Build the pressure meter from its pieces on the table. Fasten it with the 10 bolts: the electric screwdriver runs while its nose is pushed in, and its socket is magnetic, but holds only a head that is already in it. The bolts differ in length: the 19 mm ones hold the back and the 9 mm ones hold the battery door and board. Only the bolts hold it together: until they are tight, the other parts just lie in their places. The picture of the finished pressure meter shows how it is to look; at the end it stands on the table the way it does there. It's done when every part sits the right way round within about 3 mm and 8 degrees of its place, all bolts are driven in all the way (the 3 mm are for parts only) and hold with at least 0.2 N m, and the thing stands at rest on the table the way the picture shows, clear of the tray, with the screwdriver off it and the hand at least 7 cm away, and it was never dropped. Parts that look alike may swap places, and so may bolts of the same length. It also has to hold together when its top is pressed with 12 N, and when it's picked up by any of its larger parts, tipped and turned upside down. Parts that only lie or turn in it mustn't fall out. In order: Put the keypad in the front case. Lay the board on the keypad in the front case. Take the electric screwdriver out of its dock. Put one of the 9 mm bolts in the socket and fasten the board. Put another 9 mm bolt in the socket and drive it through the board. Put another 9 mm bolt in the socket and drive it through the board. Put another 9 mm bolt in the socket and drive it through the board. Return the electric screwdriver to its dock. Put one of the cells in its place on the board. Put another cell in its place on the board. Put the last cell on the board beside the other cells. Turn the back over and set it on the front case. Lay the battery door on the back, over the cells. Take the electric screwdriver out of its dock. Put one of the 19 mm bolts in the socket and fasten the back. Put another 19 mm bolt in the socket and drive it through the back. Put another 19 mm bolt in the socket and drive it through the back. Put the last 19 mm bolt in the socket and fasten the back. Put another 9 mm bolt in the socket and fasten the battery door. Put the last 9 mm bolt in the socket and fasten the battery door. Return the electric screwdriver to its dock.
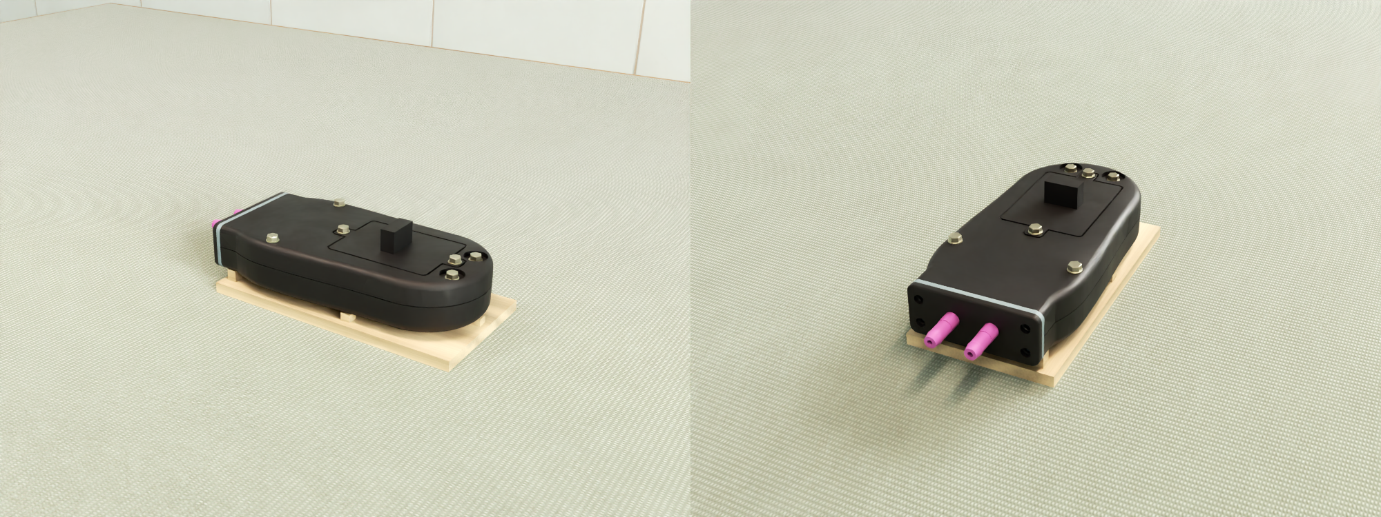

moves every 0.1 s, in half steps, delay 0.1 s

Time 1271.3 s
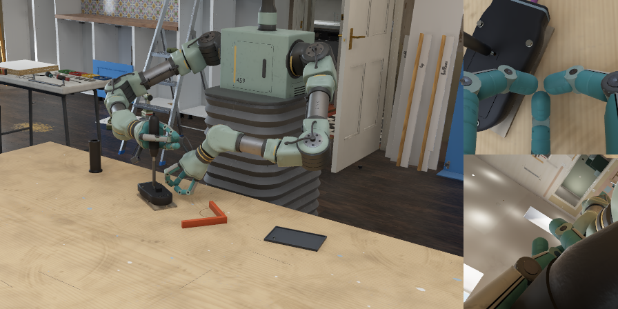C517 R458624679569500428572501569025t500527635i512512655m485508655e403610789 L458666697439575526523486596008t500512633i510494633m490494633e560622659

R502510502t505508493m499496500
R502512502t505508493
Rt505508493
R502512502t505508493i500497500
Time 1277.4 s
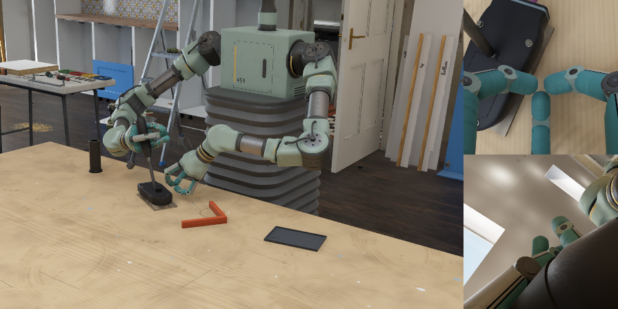C517 R446621691565463433572501569024t500527634i515513656m488506654e413626799 L458666697439575525523486596008t500512633i510494633m490494633e560622659

R480492522483502485500t506508493
R489488514t506508493i500496500m499497501
R494480509495500495500t506508493m498497501
R496472509t506508493i497494499m496498501
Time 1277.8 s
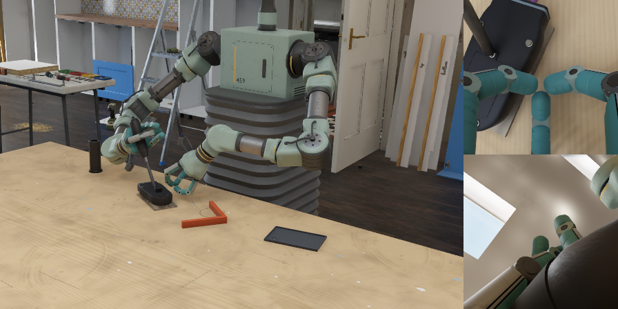C517 R443620695560452436573501569028t500527634i517514657m486508655e415629800 L458666697439575525523486596008t500512633i510494633m490494633e560622659

R496468509t506508493i496494499m497498500
R494462511t506509493i496494498m498497500
R494464509t506509493i495494498m498497500
R495472507t506509492i498495499m499496500
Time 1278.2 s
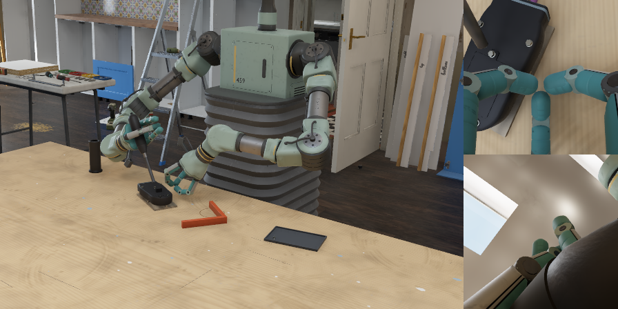C517 R441616696560451437573500569027t500525637i514512656m481510657e413627802 L458666697439575525523486596008t500512633i510494633m490494633e560622659

Rt505510491i498495498
Rt505510491
Rt506509492
Rt506509492m502494499
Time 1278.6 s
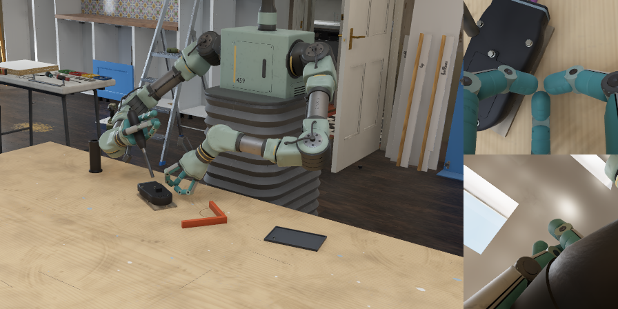C517 R441614696560451437573500569026t500527634i510510654m481510657e413627802 L458666697439575525523486596008t500512633i510494633m490494633e560622659

Rt506509492i501497501
Rt506508493
Rt506508493m501494499
Rt506508493i500497500
Rt506508493m501494498
Rt506508493m502494498
Rt506508493m503494498
